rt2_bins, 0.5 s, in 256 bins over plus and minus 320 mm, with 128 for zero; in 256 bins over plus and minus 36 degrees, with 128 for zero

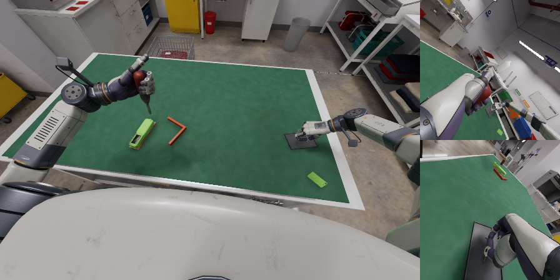R 548 -400 25, 2 9 -100, 4 100 9, 0, tips 18 40 106, 19 53 108, 7 45 65, -10 43 58, -21 41 52. L 448 229 370, -16 -99 0, -99 16 0, 0, tips 64 -97 78, 21 -36 83, 5 -30 73, -11 -29 69, -29 -45 77. Base. Head 9 60. Camera 116 10 658, 49 7 -87, 15 -99 0

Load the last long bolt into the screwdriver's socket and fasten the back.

0 128 128 129 128 128 128 255 128 128 128 128 128 128 128 128 127 128 128 128 128 128 128 128 128 128 128 128 128 255 128 128 128 128 128 128 128 128 128 128 128 128 128 128 128 128 128 128 128 128
